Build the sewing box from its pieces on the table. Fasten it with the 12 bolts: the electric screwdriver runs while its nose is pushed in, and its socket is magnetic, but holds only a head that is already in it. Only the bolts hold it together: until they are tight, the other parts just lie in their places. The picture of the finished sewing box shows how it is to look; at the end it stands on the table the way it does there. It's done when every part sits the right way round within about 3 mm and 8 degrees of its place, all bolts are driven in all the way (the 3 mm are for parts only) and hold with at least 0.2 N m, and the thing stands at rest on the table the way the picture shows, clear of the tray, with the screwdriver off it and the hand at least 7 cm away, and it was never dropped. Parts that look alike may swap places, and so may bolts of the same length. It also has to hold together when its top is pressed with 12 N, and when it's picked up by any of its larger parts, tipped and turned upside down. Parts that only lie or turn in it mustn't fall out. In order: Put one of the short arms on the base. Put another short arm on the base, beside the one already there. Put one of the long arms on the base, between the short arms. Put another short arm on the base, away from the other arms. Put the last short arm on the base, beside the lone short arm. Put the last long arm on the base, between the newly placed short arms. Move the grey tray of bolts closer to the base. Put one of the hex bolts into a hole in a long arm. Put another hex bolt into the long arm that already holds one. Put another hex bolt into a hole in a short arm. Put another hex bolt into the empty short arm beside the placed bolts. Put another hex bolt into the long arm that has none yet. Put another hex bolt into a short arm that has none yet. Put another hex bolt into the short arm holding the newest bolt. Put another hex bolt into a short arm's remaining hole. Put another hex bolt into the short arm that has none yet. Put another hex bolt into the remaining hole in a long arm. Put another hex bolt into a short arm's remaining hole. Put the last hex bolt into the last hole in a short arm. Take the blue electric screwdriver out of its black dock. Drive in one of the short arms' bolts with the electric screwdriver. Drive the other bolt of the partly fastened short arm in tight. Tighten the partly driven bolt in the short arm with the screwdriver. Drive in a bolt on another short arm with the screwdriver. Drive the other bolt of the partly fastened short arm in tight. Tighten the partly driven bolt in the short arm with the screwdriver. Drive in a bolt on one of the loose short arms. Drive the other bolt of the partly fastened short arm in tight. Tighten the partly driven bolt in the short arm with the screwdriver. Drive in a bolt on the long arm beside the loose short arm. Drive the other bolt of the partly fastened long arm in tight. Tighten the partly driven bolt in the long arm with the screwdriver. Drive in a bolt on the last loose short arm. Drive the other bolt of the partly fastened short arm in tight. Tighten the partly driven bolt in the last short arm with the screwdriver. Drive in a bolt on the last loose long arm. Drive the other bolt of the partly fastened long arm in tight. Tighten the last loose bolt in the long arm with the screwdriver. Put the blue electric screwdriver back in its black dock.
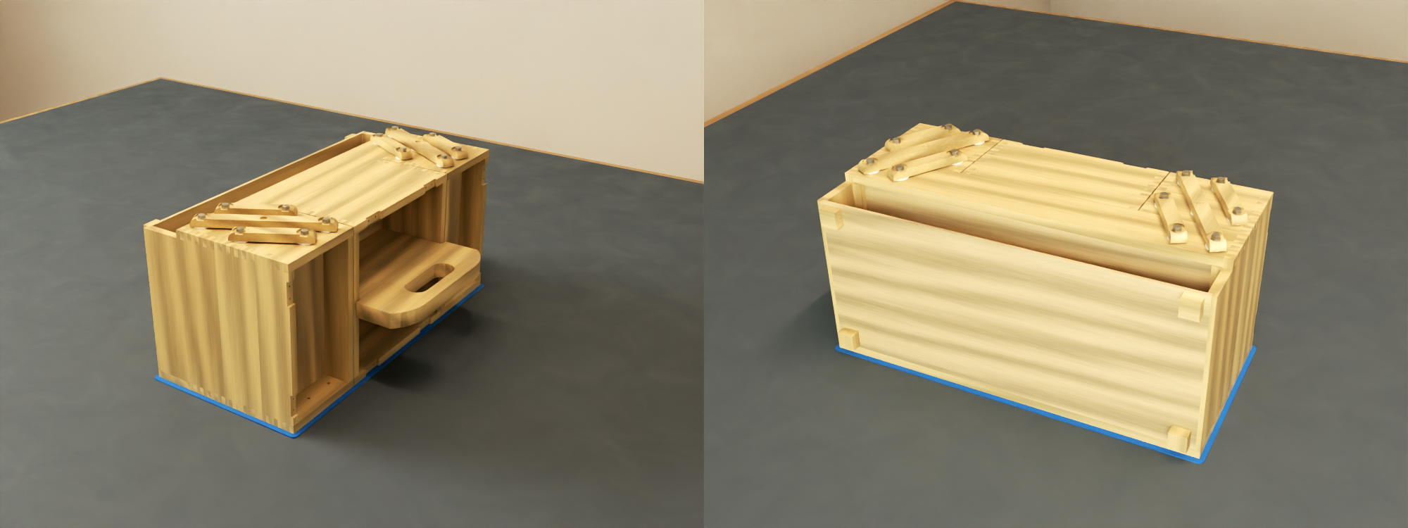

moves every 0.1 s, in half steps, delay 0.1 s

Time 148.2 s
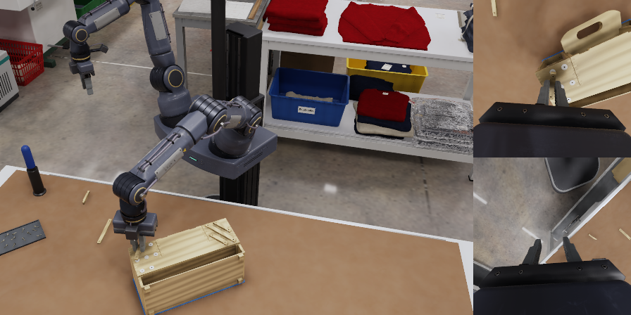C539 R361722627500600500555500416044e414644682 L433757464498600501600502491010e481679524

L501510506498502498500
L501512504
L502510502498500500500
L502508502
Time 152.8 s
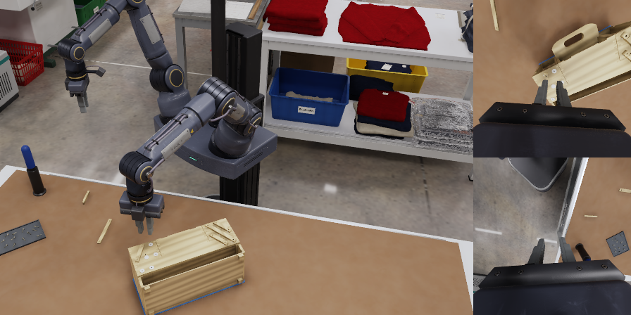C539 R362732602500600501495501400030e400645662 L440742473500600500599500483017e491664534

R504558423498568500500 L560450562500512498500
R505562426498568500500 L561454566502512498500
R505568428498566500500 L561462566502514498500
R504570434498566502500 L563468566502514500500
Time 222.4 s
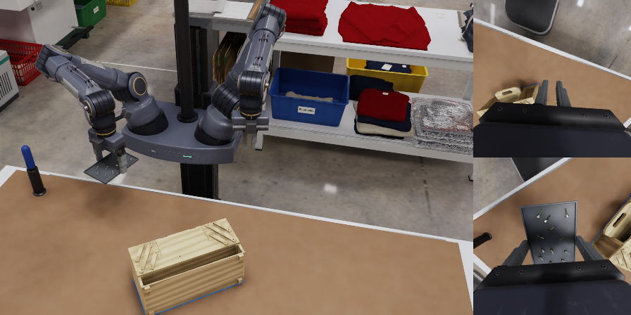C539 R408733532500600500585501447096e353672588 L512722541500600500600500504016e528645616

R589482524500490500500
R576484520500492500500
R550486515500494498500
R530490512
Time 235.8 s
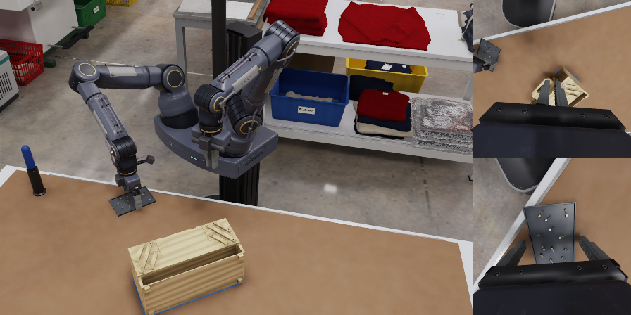C539 R407792556500600500554500416110e366696614 L481723519503600498585496448009e532644574

R481420537500508500500e488450555 L425518541491540484500
R477414549500508500500 L421522544491544482500
R472414556500510500500 L416524546493544482500
R470416562500510500500e495442584 L417528544495544481500
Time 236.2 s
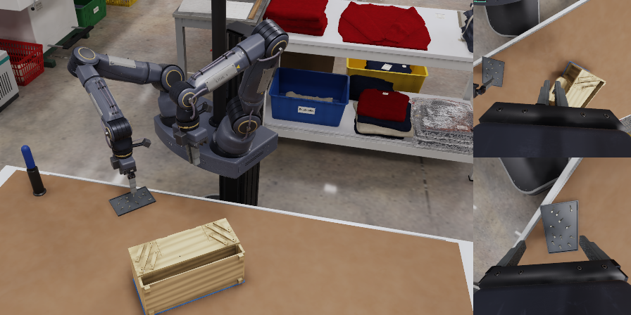C539 R402775564500600500549500413110e364684628 L465728528513599489565484426009e519642571

R467422567500510500500 L417536542495544481500
R464430573500510498500 L419540540496542479500
R464436577502510498500 L423544541498542479500
R461438582502510500500e523452608 L423548541498544477500
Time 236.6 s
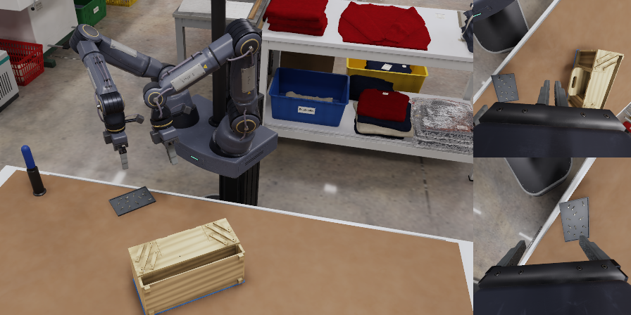C539 R395759579500600499542499409110e366672649 L448736537523595481535473410009e497642569

R458442584502510500500 L426550539500542478500
R458446584500510500500 L428550538500542476500
R461450582500510500500e563454603 L435550533500540476500
R460450584502510500500 L438554529503538474500
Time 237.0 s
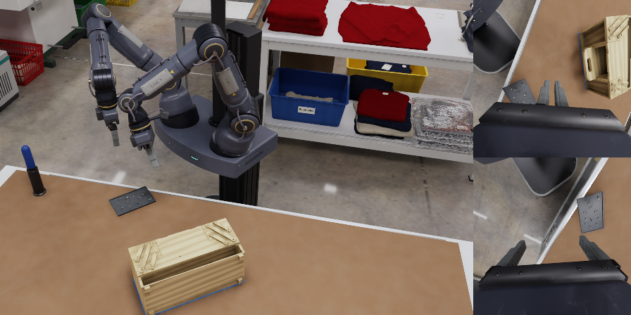C539 R388748594500600500537500407110e373664667 L434745544532591473505470405009e479647570

R467460571502508500500 L449548523504532478500
R479474547500506500500 L469534515503520486500
R488484530500504500500e552470516 L484522507501512492500
R489486526502504500500e554470504 L489520506501510494500
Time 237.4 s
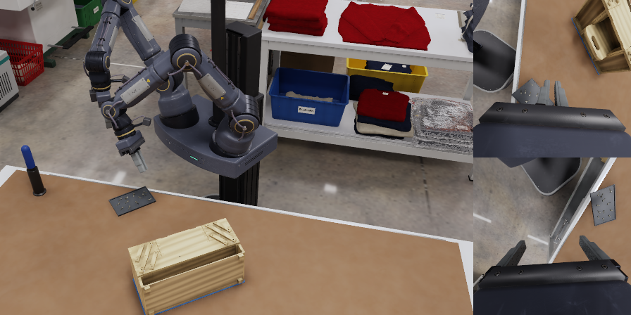C539 R380740609500600499531499405110e391653683 L423756549539585466478473406009e460657573

R489486526e562468497 L486520508501512492500
R491488527500502500500e576462485 L486518510501512492500
R493486527500502498500e617444448 L486518508501510492500
R490486531502504500500e639444418 L486524508501512492500
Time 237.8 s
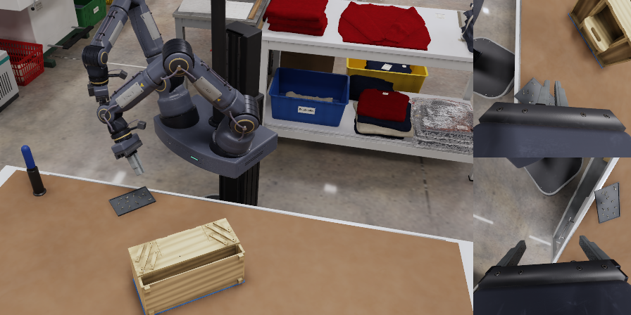C539 R378738615501600500529500404110e410644678 L419760551542583464468476408009e454661574

R483482538500504502500e610468435 L482534509502516488500
R477478549500506502500 L475544514505520483500
R473476556500506500500 L471550515506522481500
R467472571500508500500 L469564515506526477500
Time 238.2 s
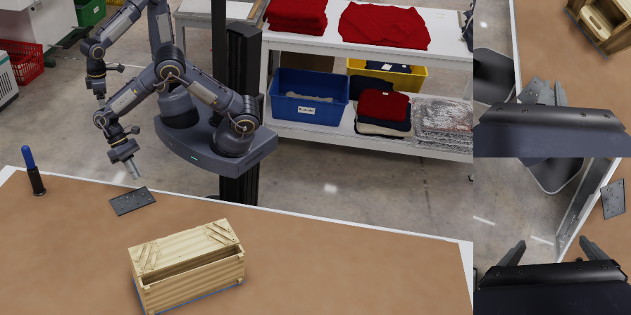C539 R373734623500600500525500403110e428639668 L414768554546580461455482412009e444670575

R461470582500508500500 L469574515507528475500
R459472590502510500500 L475576514507526475500
R458474594502510500500e506498487 L482570509506522479500
R460476596502510500500 L491552506504514487500
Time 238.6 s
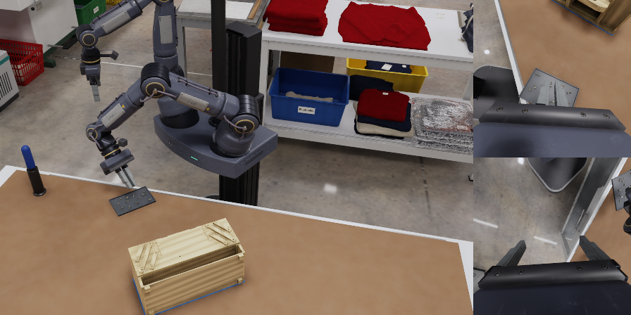C539 R365728641500600499519499402110e433639666 L408784556552572455437497422009e433688579

R458478596502510500500 L495534503503508494500
R458480596502510500500 L498518502500504498500
R461484590502510500500 L500508502
R466488575502508500500
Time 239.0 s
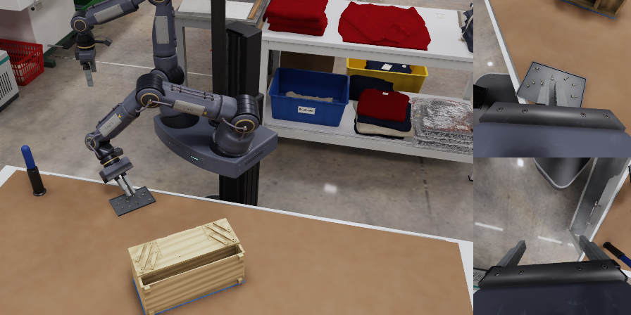C539 R356724659500600500513500401110e430639666 L407790557553571453433501426009e430693579

R471492560502506500500
R483494538500504500500
R492496519
R499498506
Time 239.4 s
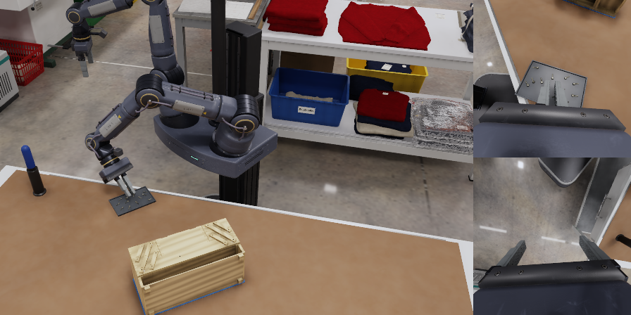C539 R350722672501600499508499400110e424639669 L407791557553571453433501426009e430693579

hold
hold
hold
hold
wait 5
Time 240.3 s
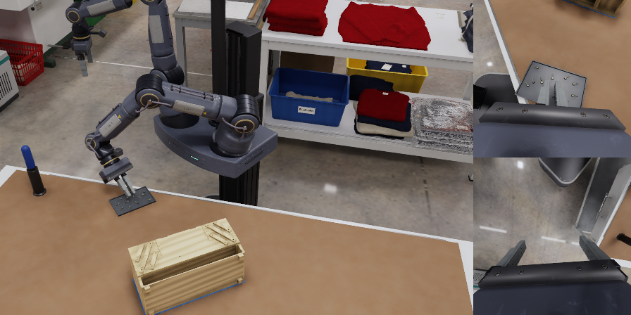C539 R350722673500600500508500400110e424639669 L407791557553571453433501426009e430693579

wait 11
L504500499
L507500497
L512502492500498500500
L517504485500496500500
L520506481500496502500
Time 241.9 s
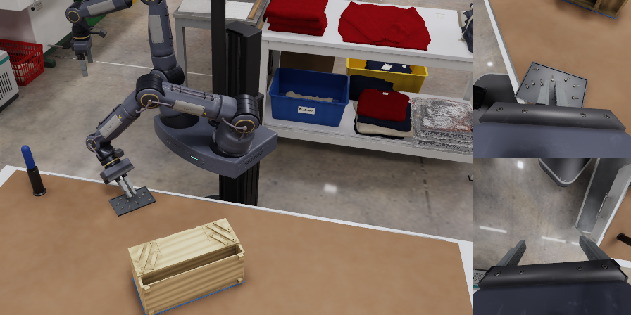C539 R350722673500600500508500400110e424639669 L408791556554570453434501425009e431693579

L519506483500496502500
L517506487
L512508492500498500500
L507510497
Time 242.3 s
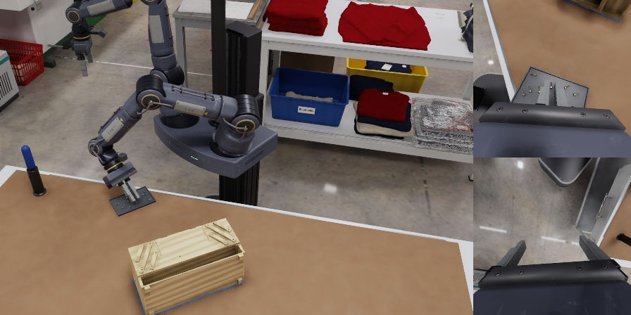C539 R350722673500600500508500400110e424639669 L412793553554571455436500424009e431692576

L504510499
L504508499
hold
L502500500
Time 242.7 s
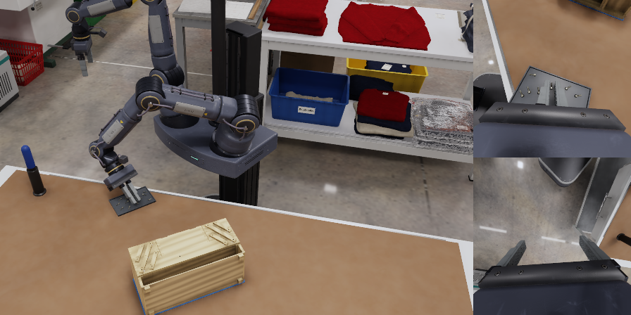C539 R350722673500600500508500400110e424639669 L412795552554571455436500423009e431694576

L502500500500500500491
hold
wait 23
L502496500
L504490501
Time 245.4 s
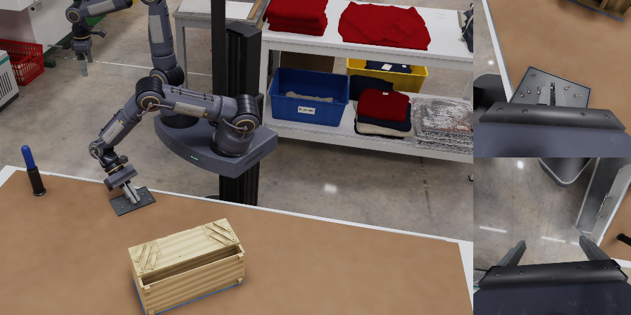C539 R350722673500600500508500400110e424639669 L412795552554570455436500423006e431694576

L506474499502500502500
L509458496503500505500
L517440487506500509500
L524426480512498514500
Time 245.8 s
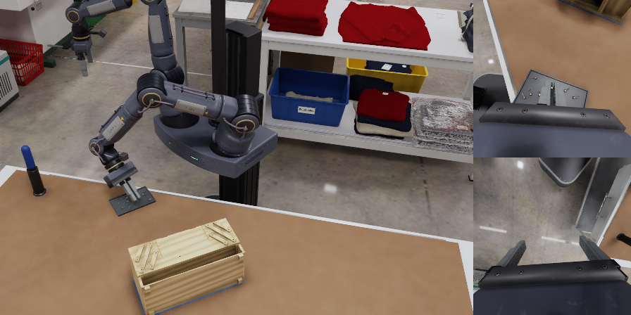C539 R349722673500600500508500400110e424639669 L413788552553573456435500424006e435685574

L536420472515498519500
L545422466516498523500
L552426459516500523500
L558430452516500523500
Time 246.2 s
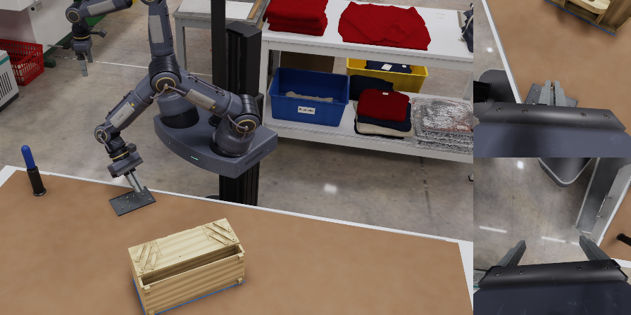C539 R350722673500600500508500400110e424639669 L420772545541584465436499423006e454665564

L561436446518498524500
L565440443518498526500
L569448444516500523500
L571452444516500523500
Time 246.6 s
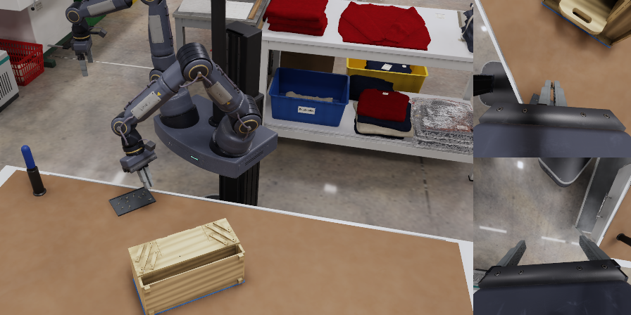C539 R350722673500600500508500400110e424639669 L433759533525594476437497422006e480652556

L574456440518498524500
L576460439518498524500
L577464437516498523500
L574468440516500523500
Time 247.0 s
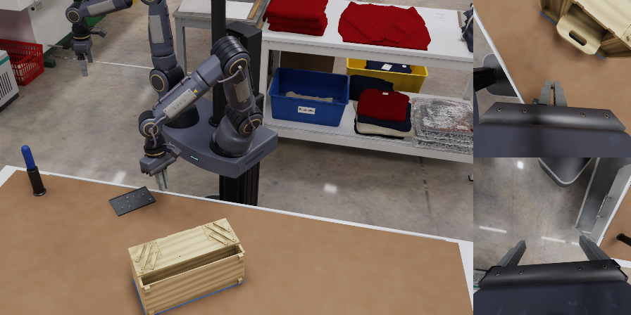C539 R350722673500600500508500400110e424639669 L448750520508599489438496422006e504648554

L578472441518500524500
L579478443518500524500
L580482441516498523500
L583484438516498523500
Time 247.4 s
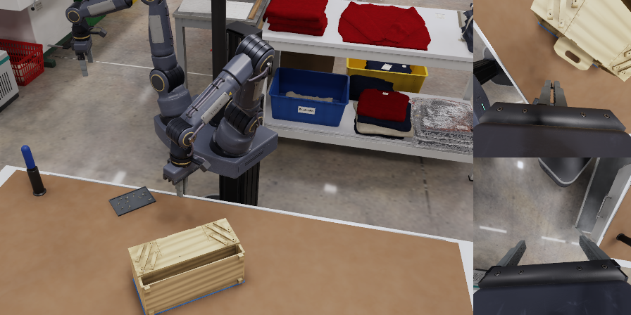C539 R350722672500600500508500400110e424639669 L464745508491600502439496421006e518647555

L583490438518500524500
L583496436518500524500
L581502435518500524500
L581508435516500525500
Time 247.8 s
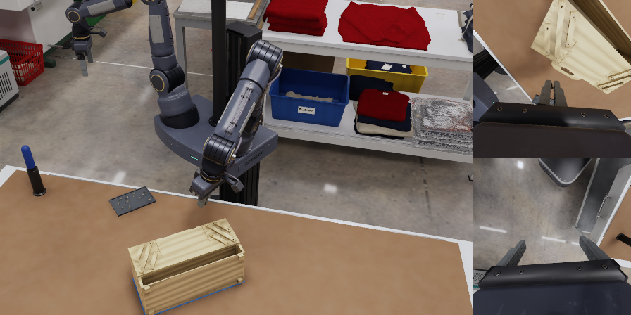C539 R350722672500600500508500400110e424639669 L481743493473595515441496419006e522652549

L576516439516500525500
L571524444516500523500
L559532454515500519500
L545534464512500514500
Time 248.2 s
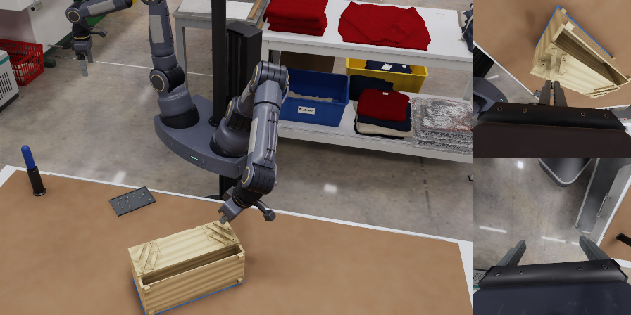C539 R350722672500600500508500400110e424639669 L496747480457587526442495419006e526664535

L529532477508500510500
L514524488503498505500
L507516497
L502508500500500500500
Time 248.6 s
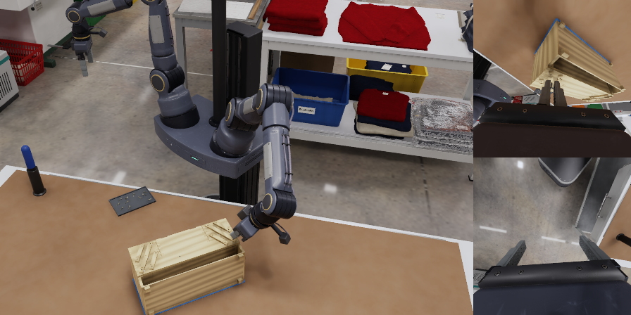C539 R350722672500600500508500400110e424639669 L502753475452582530442496418006e528671529

hold
hold
hold
hold
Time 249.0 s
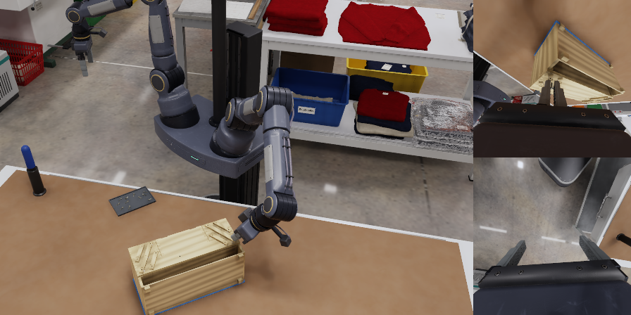C539 R350722672500600500508500400110e424639669 L502754475452582530442496419006e528671528

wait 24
L500500502
L499502504
L499506506
L499510508
L499510506
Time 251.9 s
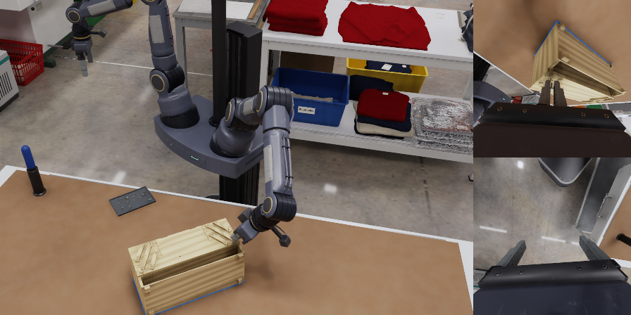C539 R350722672500600500508500400110e424639669 L501755476452582530442496419006e528671528

L499510504
L501508504
L501506504
L502504502
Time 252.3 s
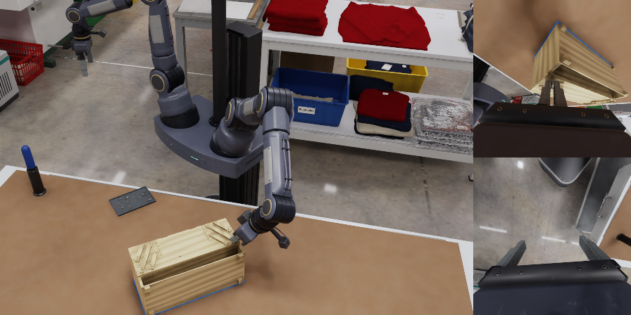C539 R350722672500600500508500400110e424639669 L501757476452582530442496418006e528672528

L502504502500500500500
hold
hold
hold
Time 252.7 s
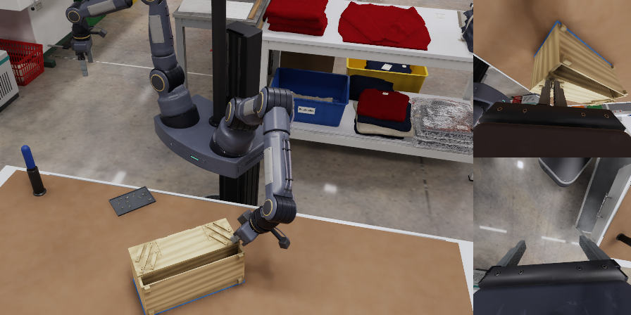C539 R350722672500600500508500400110e424639669 L501757476451582530442496418006e528672528

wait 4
L504502503
hold
hold
hold
L503498505
hold
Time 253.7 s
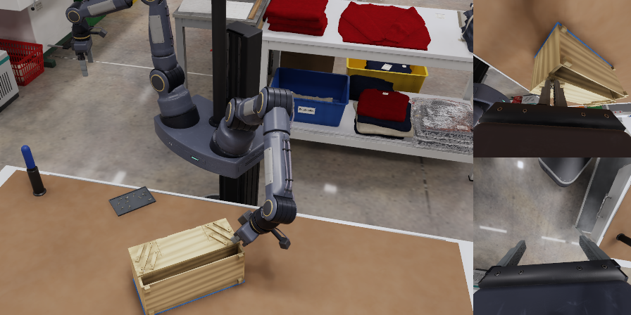C539 R350722672500600500508500400110e424639669 L501758476452582530442496418006e529672528

L502498502
hold
hold
hold
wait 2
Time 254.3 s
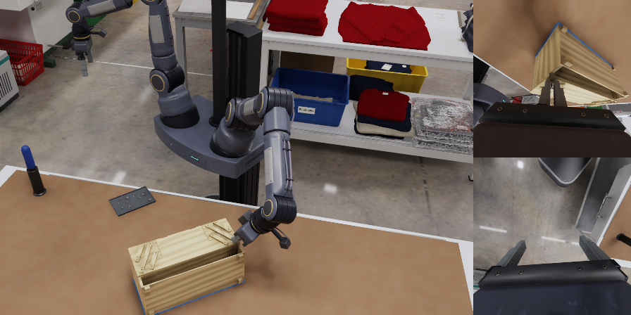C539 R350722672500600500508500400110e424639669 L502758477452582530442496418006e529672528

L500500500
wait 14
L500498502
L500498502500500500514
L500498502500500500505
hold
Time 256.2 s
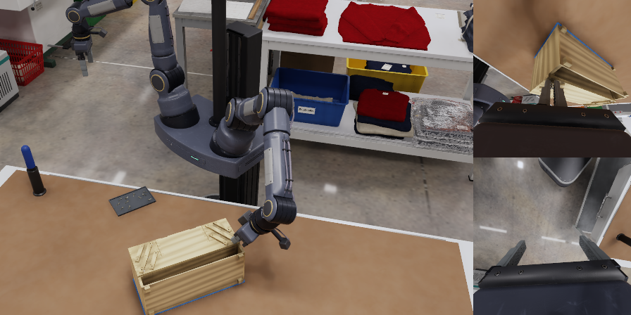C539 R350722672500600500508500400110e424639669 L501758476452582530442496418006e529672528

L500498502
hold
hold
hold
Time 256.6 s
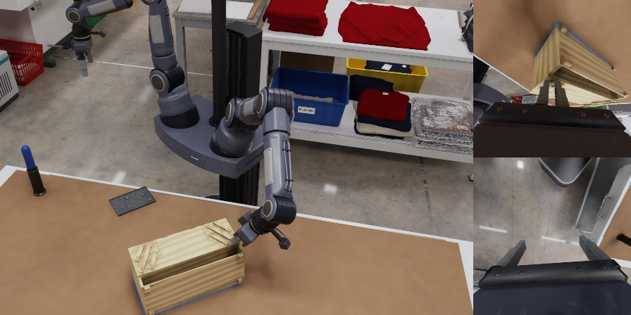C539 R350722672500600500508500400110e424639669 L501758476452582530442496418011e528672528

hold
hold
hold
hold
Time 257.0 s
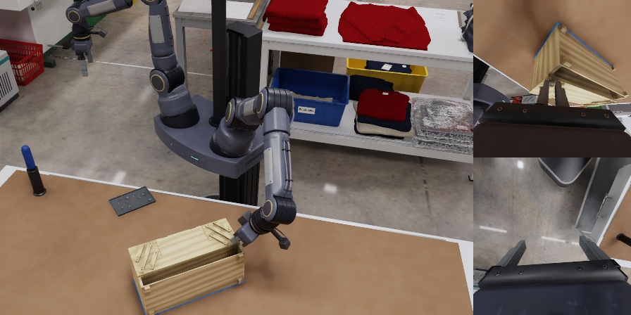C539 R350722672500600500508500400110e424639669 L501758476452582530442496418011e528672528

hold
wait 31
L500496502
L500492502
L497482504498502502500
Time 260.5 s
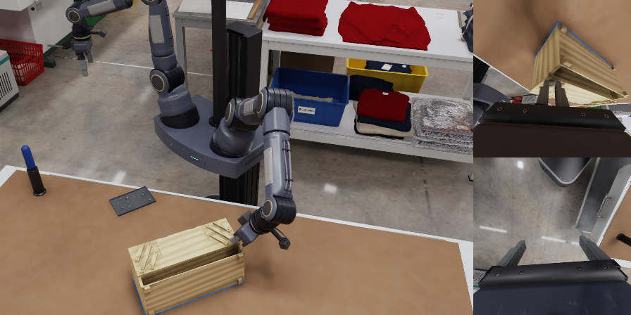C539 R350722672500600500508500400110e424639669 L501758476452582530442496418011e528672528

L495470507496502501503
L483456513490506500500
L469444523484510501500
L453440536477514502500
